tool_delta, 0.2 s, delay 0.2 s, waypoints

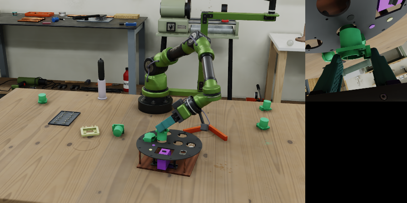R 39 585 1266, -77 63 10, -29 -21 -93, 48. Camera 1466, 0 36 93, 100 -1 0

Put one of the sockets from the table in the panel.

R502499502500500500490
